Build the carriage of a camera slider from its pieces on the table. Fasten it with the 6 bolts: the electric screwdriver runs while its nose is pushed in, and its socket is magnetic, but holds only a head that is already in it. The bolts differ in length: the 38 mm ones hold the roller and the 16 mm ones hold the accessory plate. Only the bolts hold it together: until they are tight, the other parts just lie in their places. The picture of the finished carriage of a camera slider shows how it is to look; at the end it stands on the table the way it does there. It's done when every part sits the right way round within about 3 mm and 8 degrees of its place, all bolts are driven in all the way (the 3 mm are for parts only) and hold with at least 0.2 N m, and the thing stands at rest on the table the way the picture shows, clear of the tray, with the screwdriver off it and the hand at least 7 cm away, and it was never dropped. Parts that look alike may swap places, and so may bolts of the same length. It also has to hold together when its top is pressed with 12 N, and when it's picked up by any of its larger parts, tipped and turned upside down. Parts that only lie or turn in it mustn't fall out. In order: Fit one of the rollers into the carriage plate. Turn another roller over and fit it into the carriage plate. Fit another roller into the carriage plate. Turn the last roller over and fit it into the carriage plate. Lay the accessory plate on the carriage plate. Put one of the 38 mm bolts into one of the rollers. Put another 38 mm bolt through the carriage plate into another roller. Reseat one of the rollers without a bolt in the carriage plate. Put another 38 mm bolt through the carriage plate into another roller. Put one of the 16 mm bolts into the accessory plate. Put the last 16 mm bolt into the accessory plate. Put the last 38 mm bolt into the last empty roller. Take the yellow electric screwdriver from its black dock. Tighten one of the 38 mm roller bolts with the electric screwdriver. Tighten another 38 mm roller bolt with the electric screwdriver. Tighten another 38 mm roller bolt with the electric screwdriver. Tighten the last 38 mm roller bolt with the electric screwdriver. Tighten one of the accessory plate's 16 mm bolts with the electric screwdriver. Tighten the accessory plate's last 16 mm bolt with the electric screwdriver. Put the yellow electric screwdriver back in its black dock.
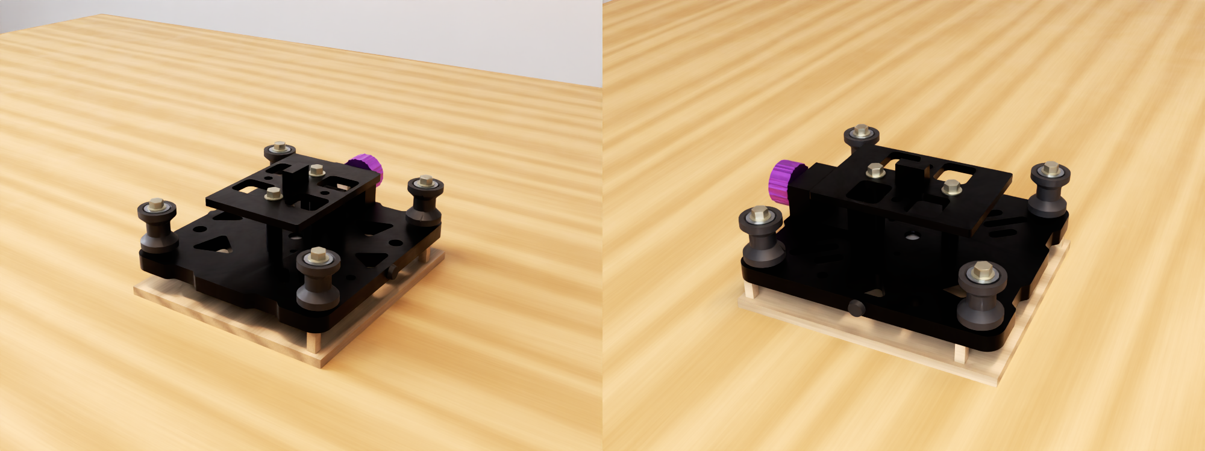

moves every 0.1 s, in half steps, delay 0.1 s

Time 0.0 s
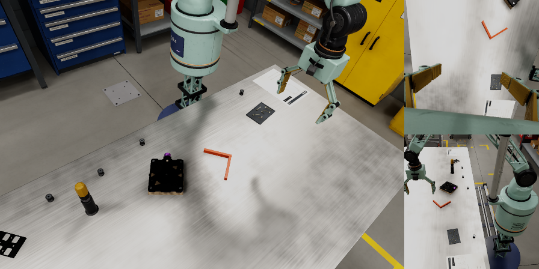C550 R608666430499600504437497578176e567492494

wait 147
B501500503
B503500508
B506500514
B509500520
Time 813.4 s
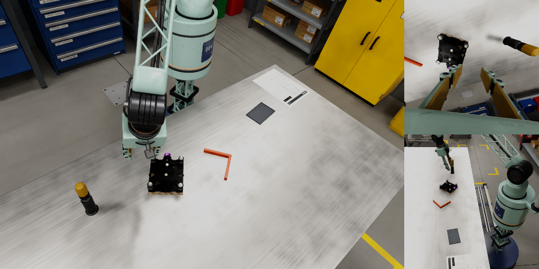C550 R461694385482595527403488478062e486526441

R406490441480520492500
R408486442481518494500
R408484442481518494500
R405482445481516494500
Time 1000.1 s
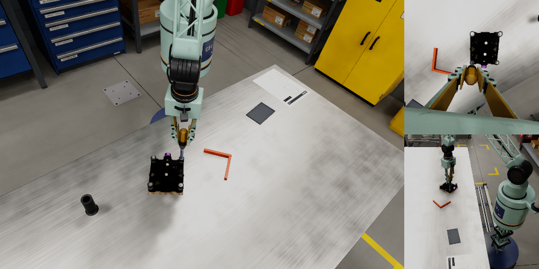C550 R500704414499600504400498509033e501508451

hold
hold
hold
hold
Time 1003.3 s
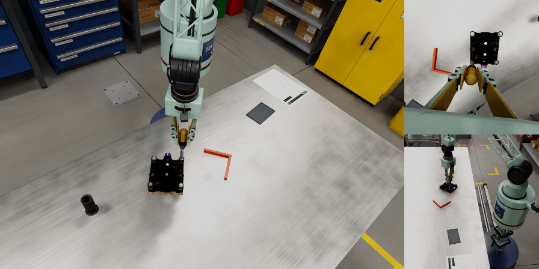C550 R500704414499600504400499509032e501508451

R501508502
R501506502
hold
hold
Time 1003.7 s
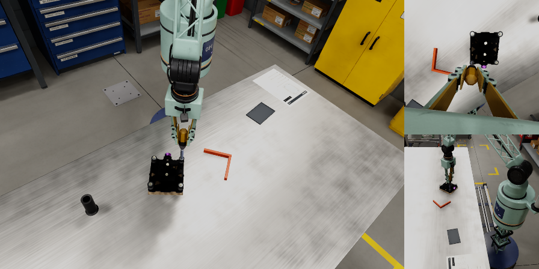C550 R500704414499600504400498509032e501508451

hold
hold
hold
hold
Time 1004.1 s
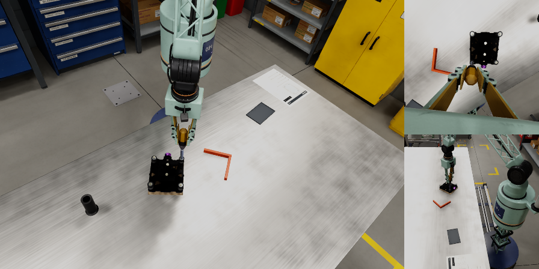C550 R500704414499600504400498509032e501508451

hold
hold
hold
hold
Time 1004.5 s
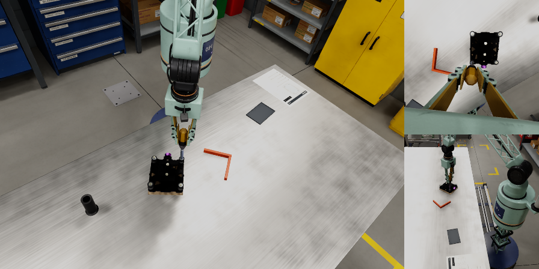C550 R500704414499600504400498509032e501508451

hold
hold
hold
hold
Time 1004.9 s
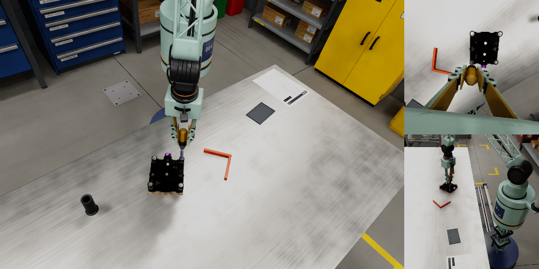C550 R500704414499600505400498509032e501509451

hold
hold
hold
R500506500
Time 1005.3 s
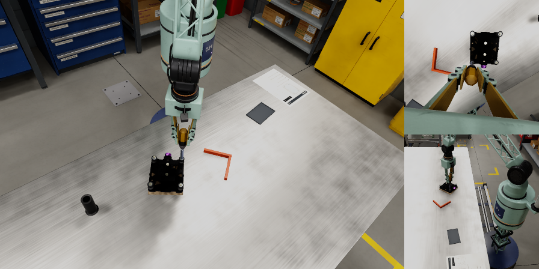C550 R500704414499600504400498509032e501508451

hold
hold
hold
R501508502
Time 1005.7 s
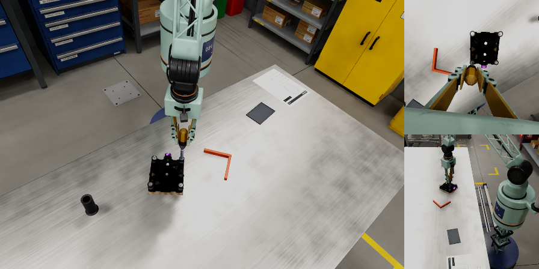C550 R500704414499600505400499509032e501509451

R501506502
hold
hold
hold
